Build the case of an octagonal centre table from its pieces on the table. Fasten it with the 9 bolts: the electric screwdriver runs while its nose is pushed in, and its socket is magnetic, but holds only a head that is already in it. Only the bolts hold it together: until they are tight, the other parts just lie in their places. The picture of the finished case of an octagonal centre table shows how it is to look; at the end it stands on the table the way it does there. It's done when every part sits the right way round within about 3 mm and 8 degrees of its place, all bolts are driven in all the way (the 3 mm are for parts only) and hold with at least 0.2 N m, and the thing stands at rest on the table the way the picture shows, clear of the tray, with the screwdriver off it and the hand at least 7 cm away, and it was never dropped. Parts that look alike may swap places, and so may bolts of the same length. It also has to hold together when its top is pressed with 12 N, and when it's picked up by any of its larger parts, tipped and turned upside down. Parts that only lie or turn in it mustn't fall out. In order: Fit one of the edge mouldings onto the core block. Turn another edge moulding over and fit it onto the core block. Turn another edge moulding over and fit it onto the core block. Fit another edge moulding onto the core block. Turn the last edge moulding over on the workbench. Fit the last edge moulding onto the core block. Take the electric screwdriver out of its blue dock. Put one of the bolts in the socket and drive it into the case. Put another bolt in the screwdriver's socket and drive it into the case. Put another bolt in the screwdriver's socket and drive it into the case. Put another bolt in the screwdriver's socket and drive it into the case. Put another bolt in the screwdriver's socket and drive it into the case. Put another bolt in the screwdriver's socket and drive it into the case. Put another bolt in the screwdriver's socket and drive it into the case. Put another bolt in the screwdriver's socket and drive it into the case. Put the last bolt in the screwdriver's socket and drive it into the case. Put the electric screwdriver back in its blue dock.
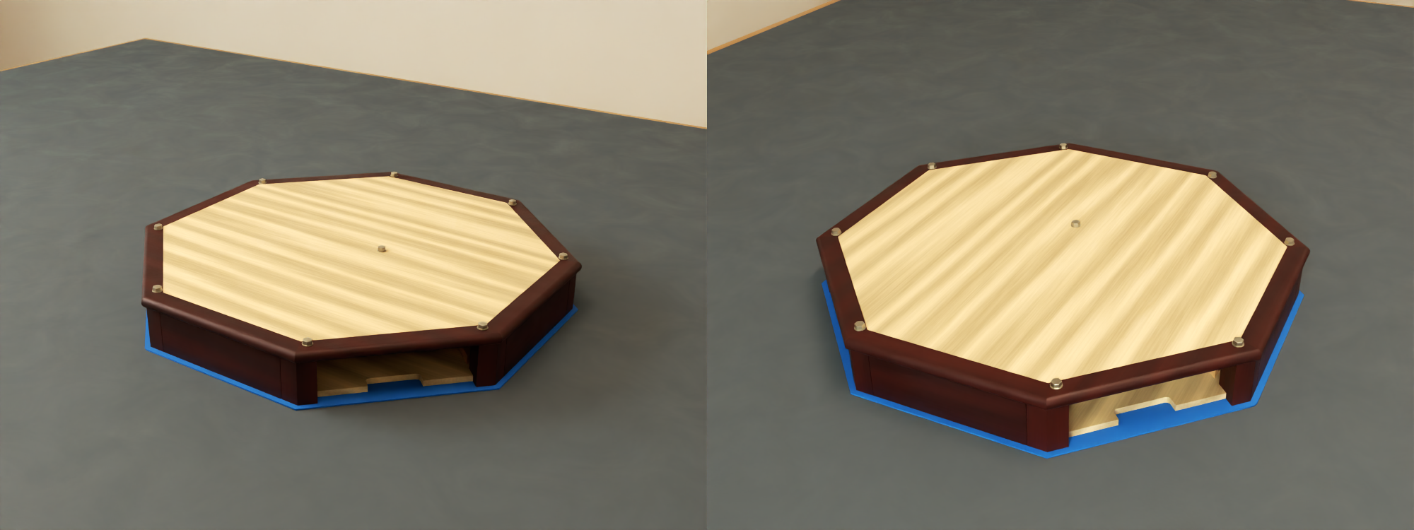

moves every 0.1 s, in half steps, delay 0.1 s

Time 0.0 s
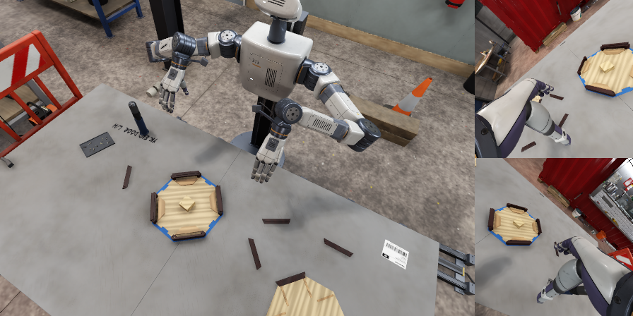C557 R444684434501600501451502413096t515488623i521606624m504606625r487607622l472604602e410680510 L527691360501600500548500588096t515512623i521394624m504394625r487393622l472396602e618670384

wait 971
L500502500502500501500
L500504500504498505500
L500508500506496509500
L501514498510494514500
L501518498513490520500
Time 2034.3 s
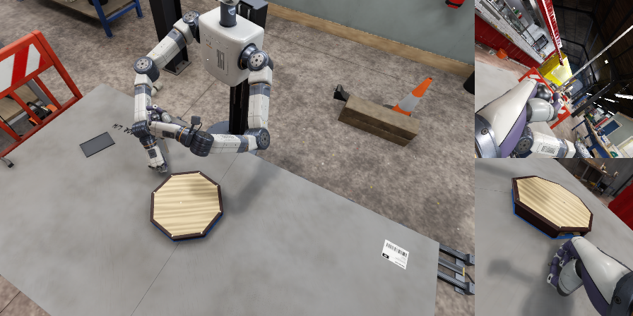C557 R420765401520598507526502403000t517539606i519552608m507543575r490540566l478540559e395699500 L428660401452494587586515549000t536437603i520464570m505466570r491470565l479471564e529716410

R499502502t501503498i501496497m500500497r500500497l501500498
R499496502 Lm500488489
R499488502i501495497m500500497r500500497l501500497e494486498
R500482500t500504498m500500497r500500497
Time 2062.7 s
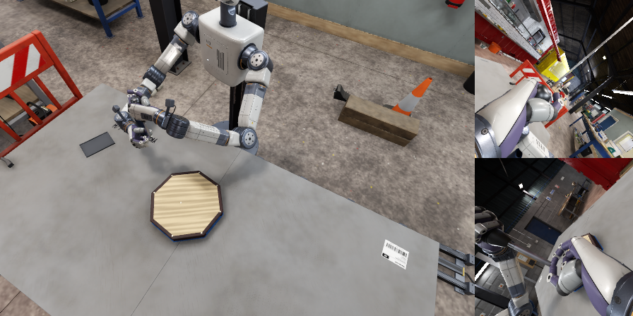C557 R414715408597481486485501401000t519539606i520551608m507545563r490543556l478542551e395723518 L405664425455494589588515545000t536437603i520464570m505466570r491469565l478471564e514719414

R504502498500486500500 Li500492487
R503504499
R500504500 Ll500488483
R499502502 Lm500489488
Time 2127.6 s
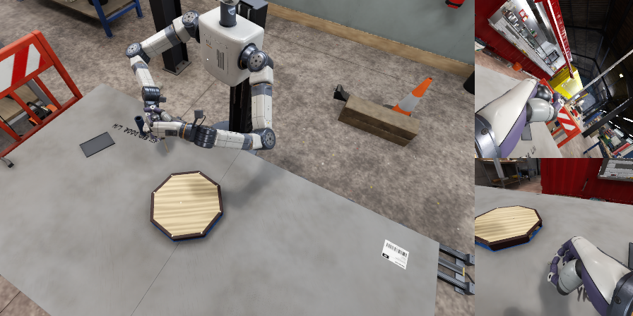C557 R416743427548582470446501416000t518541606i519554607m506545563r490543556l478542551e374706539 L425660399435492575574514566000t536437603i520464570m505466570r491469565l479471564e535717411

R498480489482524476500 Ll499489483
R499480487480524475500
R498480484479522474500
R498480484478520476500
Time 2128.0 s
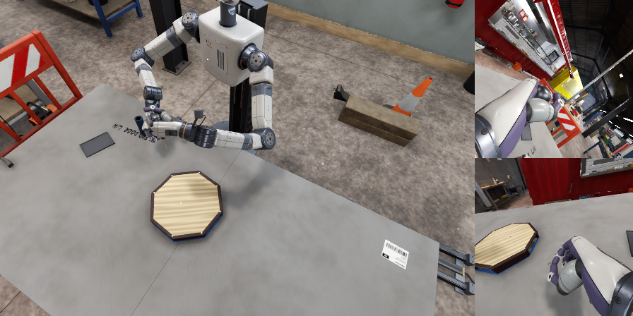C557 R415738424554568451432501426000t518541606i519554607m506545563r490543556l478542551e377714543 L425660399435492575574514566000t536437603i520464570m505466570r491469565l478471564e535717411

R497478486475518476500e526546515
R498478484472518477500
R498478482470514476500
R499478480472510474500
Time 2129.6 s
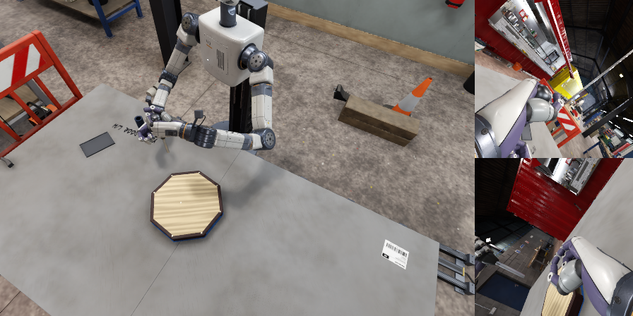C557 R414719409561482423422500438000t518541606i519554607m506545563r490543556l478542551e407744541 L425660399435492575574514566000t536437603i520464570m505466570r491469565l479471564e535717411

Lm500489488
R500500500
hold
Li501492487
hold
Lm500488489
hold
Rt500503499
hold
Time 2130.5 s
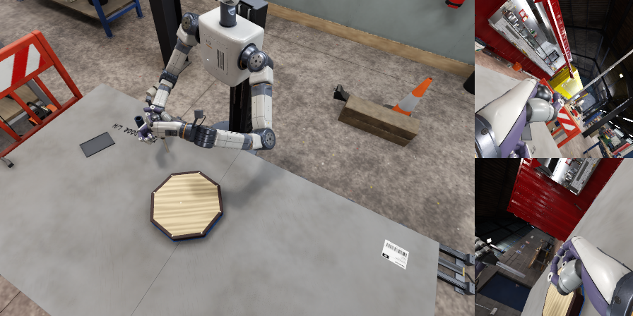C557 R414719408561481423422500438000t518541606i519554607m506545563r490543556l478542551e407744540 L425660399435492575574514566000t536437603i520464570m506466570r491469565l479471564e535717411

hold
Ri501496497 Ll499489483
hold
hold
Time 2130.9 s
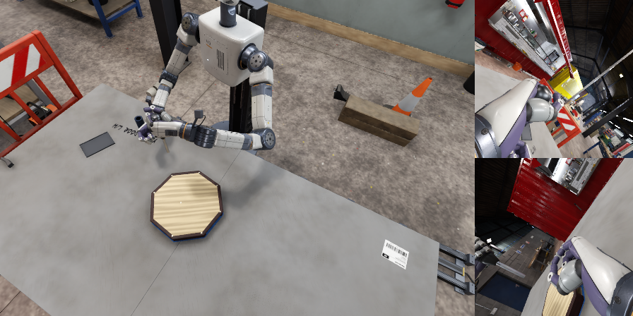C557 R414719409561481423422500438000t518541606i519554607m506545563r490543556l478542551e407744540 L425660399435492575574514566000t536437603i520464570m506466570r491469565l479471564e535717411

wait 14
Ll500488483
hold
hold
Lr499490488
Lm499488490
hold
hold
Lr499489489
R502498501500504500500 L498492503498502499500m500488489
R502498501499514502500 L493478510498504499500
R503498502497522501500 L485464523497508501500
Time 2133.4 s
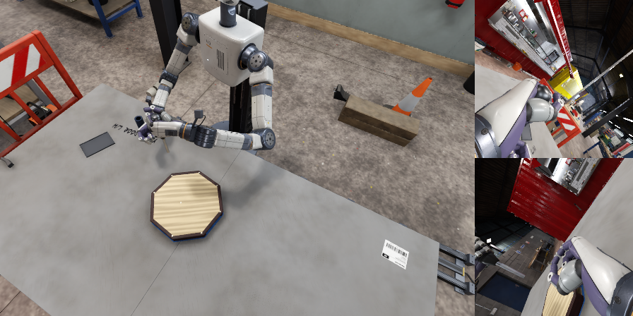C557 R414719408561481423421500438000t518541606i519554607m506545563r490543556l478542551e408744540 L425660399435493575574514566000t536437603i520464570m505466570r491470565l479471564e535717411

R502500501497524501500 L471454541497512501500
R502500501497522501500 L457454555500514500500l499489483
R498502499499514502500 L443466568498516499500e448478492
L439482575498516499500
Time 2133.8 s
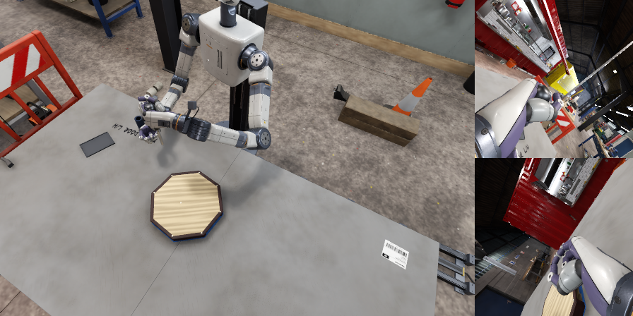C557 R414719408549480415413499450000t518541606i519554607m506545563r490543556l478542551e425751539 L420652406441492580579515560000t536437603i520464570m505466570r491470565l479471564e528713409

L440490573498514499500
L447494566500512500500
L459498552498510499500i500492486
L474498536498508499500
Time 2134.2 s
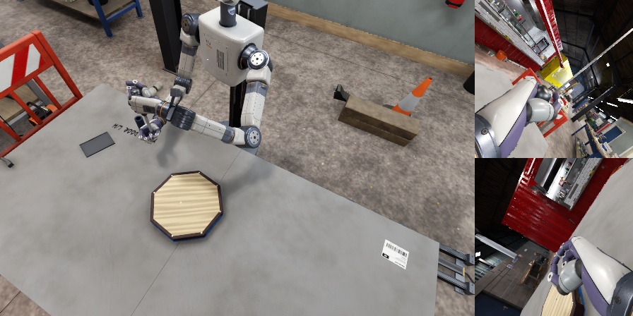C557 R413719408547481414412498452000t518541606i519554607m506545563r490543556l478542551e428752538 L409650421449492586585515551000t536437603i520464570m505466570r491470565l478471564e517711409

hold
hold
hold
Lm500488489
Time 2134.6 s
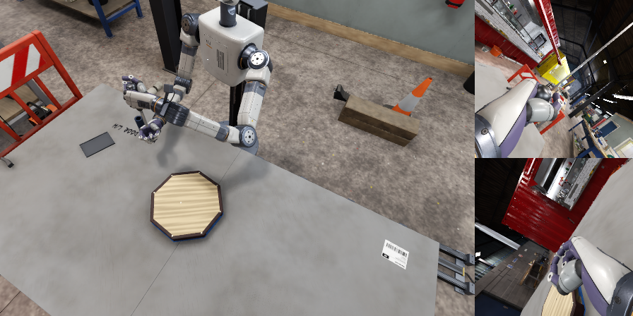C557 R414719408547480414412498452000t518541606i519554607m506545563r490543556l478542551e428752538 L405650425452492588586514548000t536437603i519464570m505466570r491470565l478471564e513711410

L499500502
hold
Li501492486
hold
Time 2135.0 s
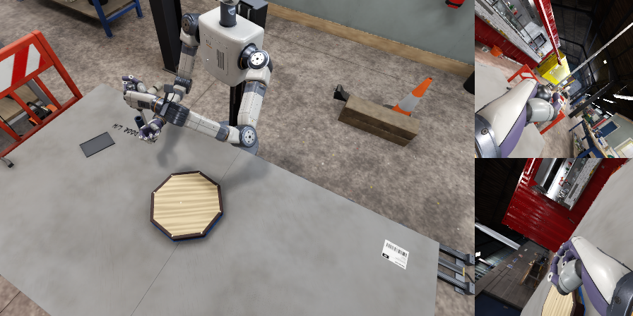C557 R414719408547480414412498452000t518541606i519554607m506545563r490543556l478542551e428752538 L405650425452493587586514548000t536437603i519464570m505466570r491470565l478471564e513711410

Ll500488483
L502498501r499489490
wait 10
Ll499489483
Lr498489489
hold
hold
hold
Li501492487
Lr499489489
hold
hold
hold
hold
hold
hold
hold
Ll500488483
hold
hold
hold
hold
Lr499489489
hold
hold
hold
hold
hold
hold
hold
Ll499489483
hold
hold
hold
hold
Li502492486
hold
hold
hold
hold
Li501492486
hold
hold
hold
hold
hold
Ll500488483
hold
hold
hold
Li500492487
hold
hold
hold
hold
hold
L497508498498494499500
L494528494498484499500
L489548491500472500500l499489483e542520501
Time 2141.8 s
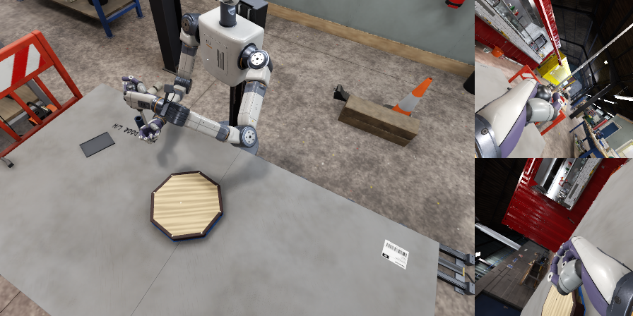C557 R414719408547480414412498452000t518541606i519554607m506545563r490543556l478542551e428752538 L405651425450493586585514551000t536437603i520464570m505466570r491469565l479471564e513712410

L486562488500464500500i501492486
R500500500498500499500 L488560490500464500500
L491552492497470501500
R500500500 L495534497497480501500
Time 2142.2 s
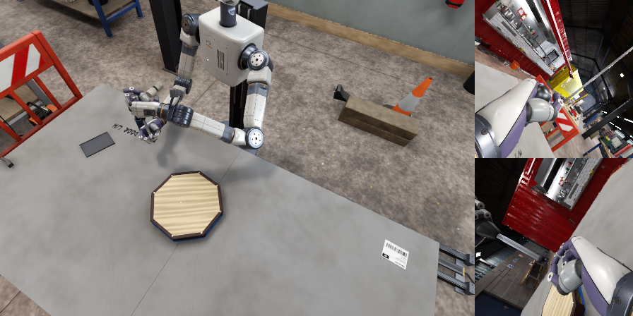C557 R414719408547480414412498452000t518541606i519554607m506545563r490543556l478542551e428752538 L401662422432492573572514568000t536437603i520464570m505466570r491469565l478471564e522716411

L497516498498490499500
R500498500
L500498500
hold
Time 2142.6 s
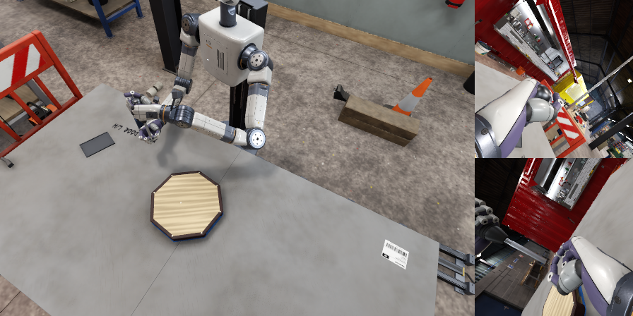C557 R413719408547480414412499452000t518541606i519554607m506545563r490543556l478542551e428752538 L401666421428492568567515573000t536437603i520464570m505466570r491469565l478471564e524717412

hold
hold
hold
hold
hold
hold
hold
Ll500488483
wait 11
Ll499489483
hold
Li502492487
hold
hold
hold
hold
Li501492487
hold
hold
hold
hold
hold
hold
hold
hold
Ll500488483
Li500492486
hold
hold
hold
hold
hold
hold
hold
hold
Li501492487
hold
Ll499489483
hold
hold
hold
Lm500489488
hold
hold
hold
Lm500488489
hold
R502498501
R501494498
R502492497
R501492498
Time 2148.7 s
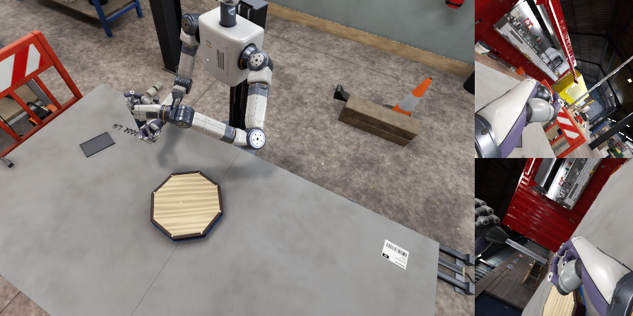C557 R414718408547480414412498452000t518541606i519554607m506545563r490543556l478542551e428752538 L401666421428492568567515573000t536437603i520464570m506466569r491469565l478471564e524718412

R501496498
hold
R501498498
R503498499
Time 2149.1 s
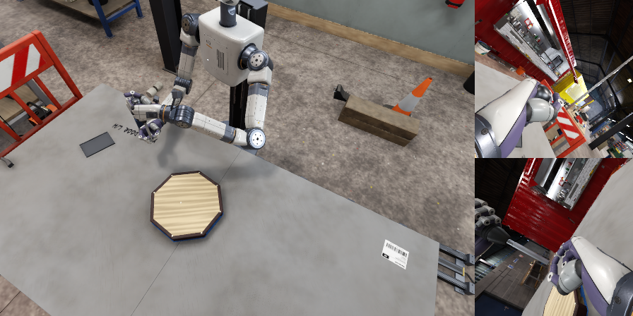C557 R414718407547480414412498452000t518541606i519554607m506545563r490543556l478542551e428752537 L401666421428492569567515573000t536437603i520464570m506466569r491469565l478471564e524717412

R503498502
R502500504
R499500504
R498500503 L499498502500500500500
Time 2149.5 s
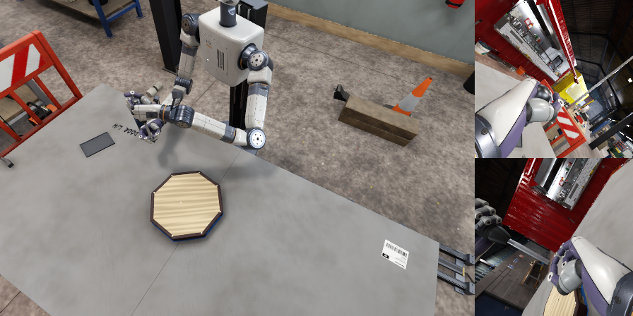C557 R414718408547480414412498452000t518541606i519554607m506545563r490543556l478542551e428752537 L401666421428493568567515573000t536437603i520464570m506466569r491469565l478471564e524717411

R496498502500498500500 Ll500488484
R497498498499494502500 Lm499488490
R499498494499490502500
R502500494500490500500
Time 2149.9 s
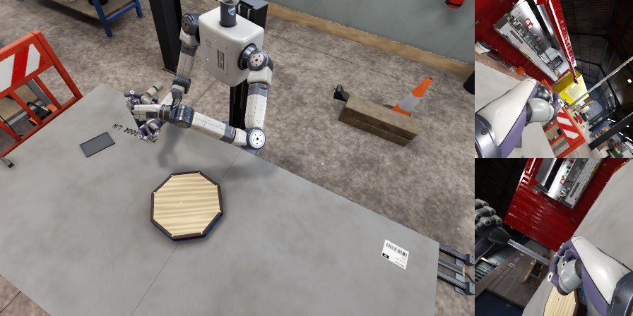C557 R414717408549480415413498450000t518541606i519553607m506545563r490543556l478542551e426751538 L401666421428492568567515573000t536437603i520464570m505466570r491469565l479471564e524718412

R502500497500490500500
R504498501500492500500 Li502492486
R505498503 L502498501
R503498507500504500500 Lm500488489
